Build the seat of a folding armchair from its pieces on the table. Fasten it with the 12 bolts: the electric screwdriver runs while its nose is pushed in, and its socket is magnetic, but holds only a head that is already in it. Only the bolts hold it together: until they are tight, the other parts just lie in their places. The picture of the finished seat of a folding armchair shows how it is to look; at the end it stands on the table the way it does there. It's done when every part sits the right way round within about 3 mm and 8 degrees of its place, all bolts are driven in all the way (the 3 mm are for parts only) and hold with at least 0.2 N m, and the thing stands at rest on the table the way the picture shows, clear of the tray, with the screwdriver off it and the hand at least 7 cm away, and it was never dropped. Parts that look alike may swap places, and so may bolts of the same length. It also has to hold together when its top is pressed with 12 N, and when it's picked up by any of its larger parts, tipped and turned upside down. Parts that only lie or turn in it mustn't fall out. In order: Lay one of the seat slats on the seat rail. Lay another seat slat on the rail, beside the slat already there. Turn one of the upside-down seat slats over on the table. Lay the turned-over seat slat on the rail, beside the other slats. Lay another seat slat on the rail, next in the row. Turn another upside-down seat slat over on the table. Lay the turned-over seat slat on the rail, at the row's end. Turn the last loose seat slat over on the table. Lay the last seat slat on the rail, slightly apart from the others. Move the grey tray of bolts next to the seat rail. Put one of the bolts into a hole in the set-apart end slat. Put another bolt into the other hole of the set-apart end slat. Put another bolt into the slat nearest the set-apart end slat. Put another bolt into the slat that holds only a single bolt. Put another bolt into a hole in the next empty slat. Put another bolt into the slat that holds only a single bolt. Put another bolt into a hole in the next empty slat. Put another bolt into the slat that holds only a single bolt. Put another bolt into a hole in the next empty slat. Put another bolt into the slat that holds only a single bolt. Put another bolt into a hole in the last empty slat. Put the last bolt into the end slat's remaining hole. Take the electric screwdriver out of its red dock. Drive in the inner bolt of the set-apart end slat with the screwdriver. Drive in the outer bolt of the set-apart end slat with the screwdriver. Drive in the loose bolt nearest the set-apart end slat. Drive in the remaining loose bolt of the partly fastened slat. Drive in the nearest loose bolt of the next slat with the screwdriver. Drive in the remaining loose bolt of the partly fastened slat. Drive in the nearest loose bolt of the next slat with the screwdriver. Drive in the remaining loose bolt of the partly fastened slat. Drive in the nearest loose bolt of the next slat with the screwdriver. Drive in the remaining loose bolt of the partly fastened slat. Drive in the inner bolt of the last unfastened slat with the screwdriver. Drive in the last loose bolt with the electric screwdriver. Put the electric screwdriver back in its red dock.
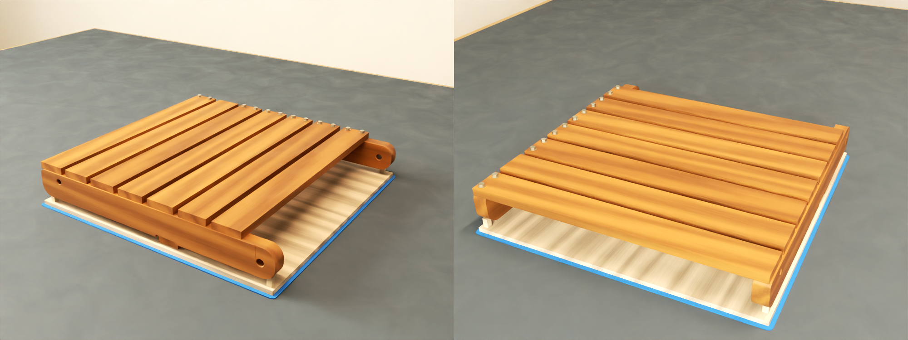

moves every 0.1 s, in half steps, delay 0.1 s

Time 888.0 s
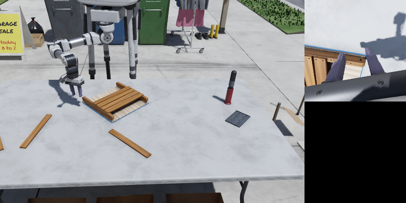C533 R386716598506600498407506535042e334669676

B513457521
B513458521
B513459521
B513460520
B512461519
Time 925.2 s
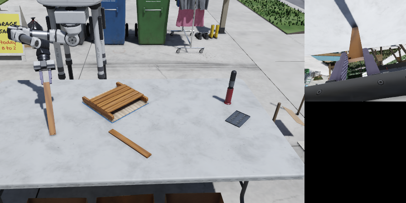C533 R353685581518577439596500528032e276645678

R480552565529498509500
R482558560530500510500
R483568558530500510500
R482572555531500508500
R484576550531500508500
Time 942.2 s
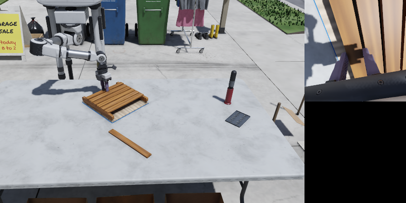C533 R425725633506600495572492431032e336644617

hold
hold
R500500500500500500514
R500500500500500500510
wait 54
R502494501
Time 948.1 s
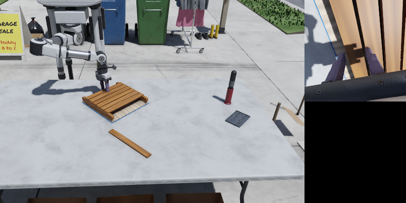C533 R425725633506600495572492431042e336644617

R502484501
R502472501
R502464501
R500466500
R500476500
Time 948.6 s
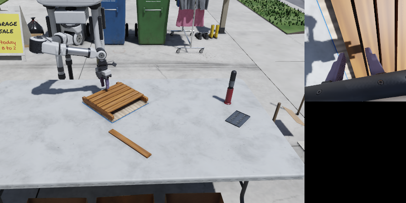C533 R426718633506600495572492431042e336642617

R500488500
hold
hold
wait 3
B500502500
B500505500
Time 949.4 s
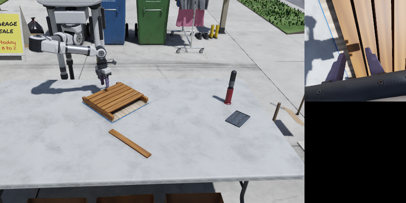C533 R426716633506600495572492431042e335640618

R500500500 B501508500
B501511500
B502513500
B502516500
B502519500
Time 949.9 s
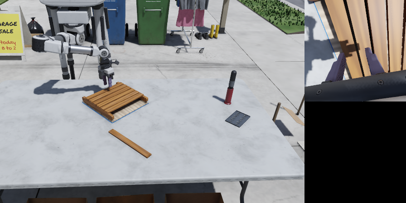C533 R431716633506600495572492431042e340640618

B502522500
B503524500
B503527500
B503529499
B503531499
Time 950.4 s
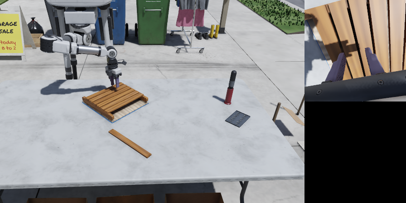C533 R444716633506600495572492431042e352640617

B503533500
B504536500
B504538500
B504539500
B504540500
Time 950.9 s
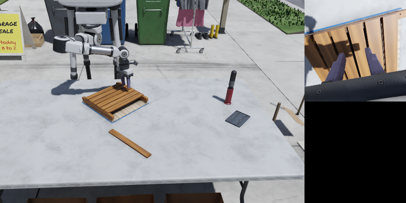C533 R463716632506600495572492431042e370640617

B505542499
B505543499
B505544500
B505545500
B505545500
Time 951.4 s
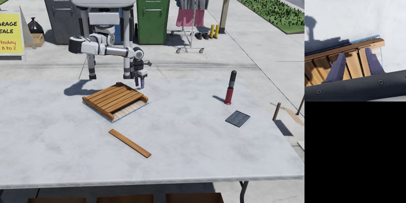C533 R486716631506600495572492431042e393640616

B504546500
B504546500
B505546499
B505546499
B505546500
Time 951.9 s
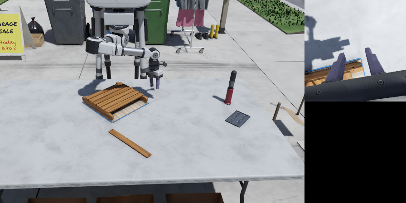C533 R511716630506600495572492431042e418640615

B505545500
B505544500
B505543500
B504542500
B504541500
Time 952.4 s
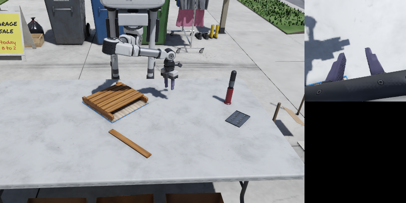C533 R535716629506600495572492431042e442640614

B504540499
B504539499
B504537500
B504534500
B504532500
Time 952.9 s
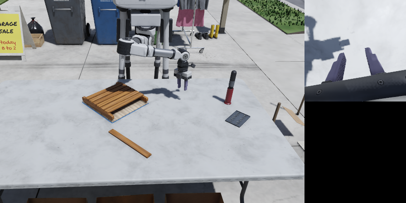C533 R556716629506600495572492431042e463640614

B503530500
B503528500
B503526500
B502523500
B502520500
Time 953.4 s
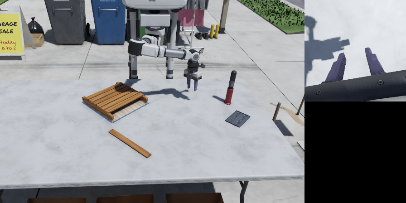C533 R571716628506600495571492431042e479640613

B502518500
B502515500
B501512500
B501509500
B501506499
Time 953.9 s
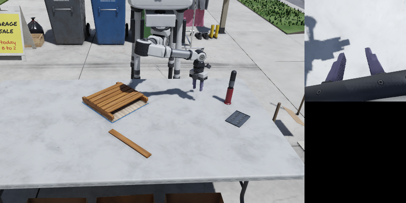C533 R579716628506600495571492431042e488640612

B500503500
hold
hold
hold
hold
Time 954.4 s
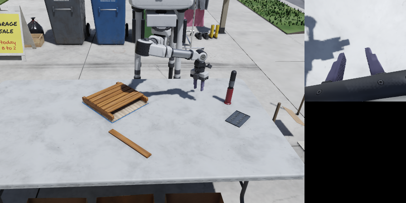C533 R580716628506600495571492431042e490640613

hold
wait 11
R494498493500502500500
R483498482500506500504
R464494466502514501500
R446490452503520499500
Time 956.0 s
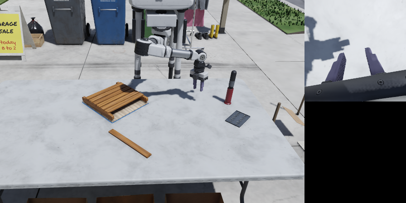C533 R579716626506600494570492429042e488640613

R430490444503526499500
R421494440502530501500
R417496432502530501500
R419498428502530501500
R420502426502530501500
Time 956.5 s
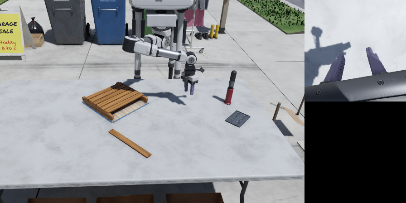C533 R560714611505600495551493414046e469639623

R420506426502530501500
R420506431502530501500
R422504436502530501500
R424504437502530501500
R424508437502530501500
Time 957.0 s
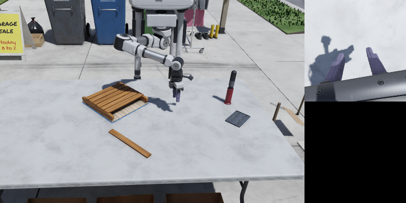C533 R537715590504600497523496403046e455641634

R423508434502530501500
R423506430502530501500
R422506427502530501500
R419506428502530501500
R418506430501530503500
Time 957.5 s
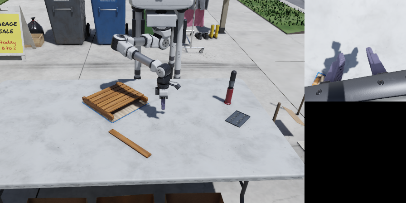C533 R518716574503600498497498400046e452643636

R419504428499530502500
R418508426499530502500
R413516426501530503500
R415518429501530503500
R417518432499530502500
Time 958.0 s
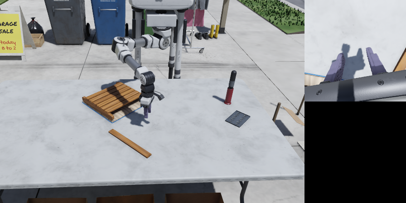C533 R493719552501600500467500406046e454648633

R420518435499530502500
R422522436499530502500
R426530438499528502500
R430536439499526502500
R441540448499522502500
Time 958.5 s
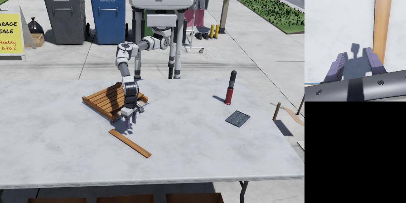C533 R474725537501600500444500417046e461654626

R457540461499516502500
R476532475499510502500
R488520487499506502500
R496510494
hold
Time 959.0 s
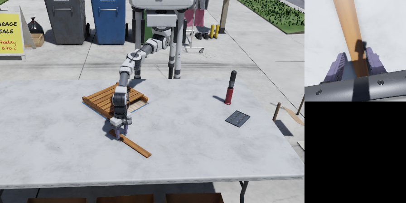C533 R463734528500600501433500426046e475664617

hold
hold
hold
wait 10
R501502498
R502506496
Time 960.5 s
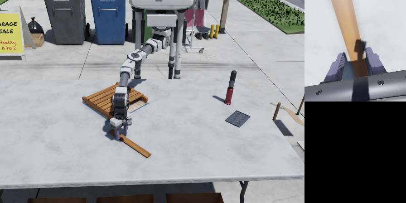C533 R463734528500600500433500426046e475664617

R504508495500498500500
R503510497
R501510498
R500508500
R500506500
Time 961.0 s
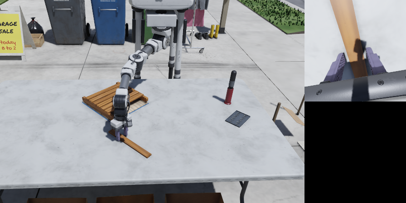C533 R464736527500600500434500425046e478665615

hold
hold
R500498500500500500474
hold
hold
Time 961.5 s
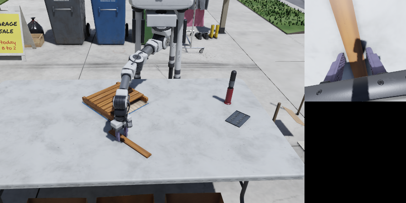C533 R464737527500600500434500425046e478666615

hold
hold
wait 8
R497496501500498500500
R494490504500490500500
R488480508500478500500
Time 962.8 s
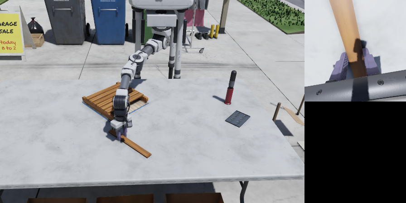C533 R463736527500600500434500425032e478665616

R483472515500462500500
R477472521500448500500
R468478526501434498500
R465486527501426498500
R465492529500426500500
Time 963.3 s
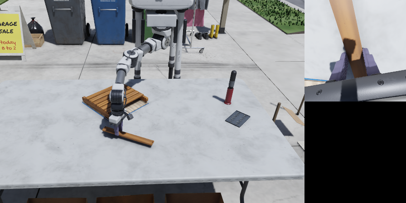C533 R457730532500600500476500403032e466660622

R467498528500426500500
R465504527500426500500
R469512524500430500500
R473520519500442500500
R481522514503456499500
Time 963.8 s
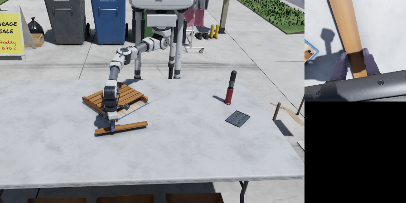C533 R448731539500600500541500409032e457661629

R490516509502472501500
R496510505500486500500
hold
hold
hold
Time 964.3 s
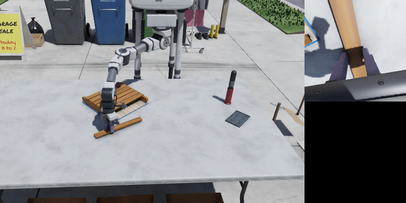C533 R446734541500600500557500418032e456662630

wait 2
R499502502
R499504502
R500506500
R501508498
R501508498
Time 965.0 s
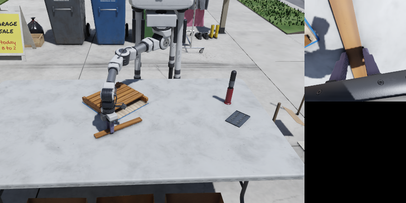C533 R446735541500600500557500418032e456662630

R500506500
hold
R499502502500500500514
R500500500
hold
hold
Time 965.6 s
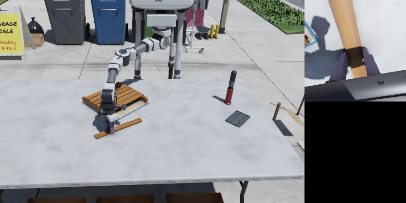C533 R446736541500600500557500418032e457663629

hold
hold
hold
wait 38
R503492503499506502500
R507482505497516503505
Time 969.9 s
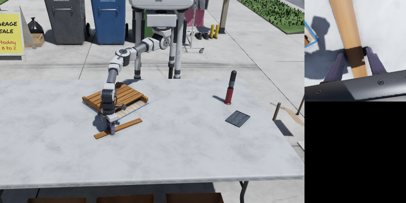C533 R446736541500600500556500417046e457663629

R516470509493534508500
R524464514489552511500
R529468520485566511500
R530476521480574511500
R532482522478576511497
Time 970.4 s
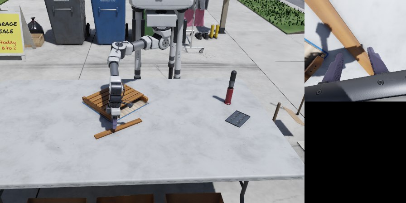C533 R452728545488599491510492401051e448653638

R533486524475576507500
R535490525472576506500
R536492523470576505507
R536494523468576504500
R536494523465576501500e497490507
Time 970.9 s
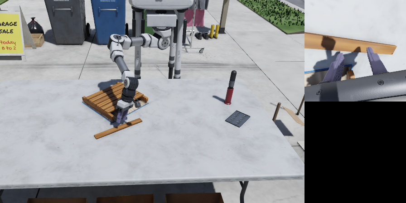C533 R461725551473594481451469418048e446646643

R535494525461574499500
R537494526460572499500
R537496526458568496500
R537500526455568495500
R535502525453566494500
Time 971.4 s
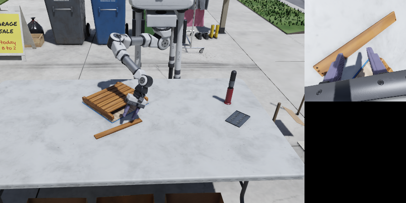C533 R472724558456584469414450488048e445645644

R536504523449564492500e500538489
R536506523448562490500
R536508523446562489500
R536514523444558488500
R535518521442554487500e518550477
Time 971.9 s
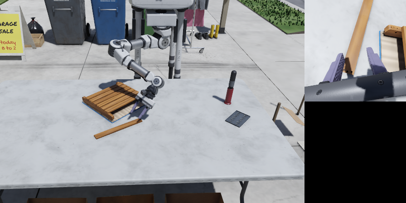C533 R481726565442571459423471557048e446657641

R529522518449546488500e525522471
R524524514459538490500e529500466
R515520510473524493500e524490473
R508518507486512497500e515492484
R502512505494504498500
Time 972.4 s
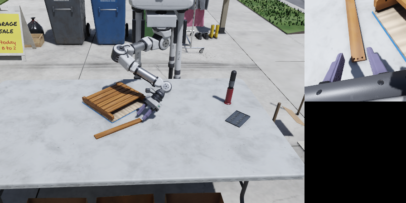C533 R487731568435562455443499582048e452659634

hold
hold
hold
hold
hold
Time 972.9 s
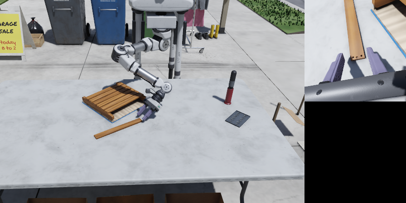C533 R487732569435562455443500582048e452659634

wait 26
R498502499
R496506498
R493510497
R493512497
R494514498502502501500
R498514499
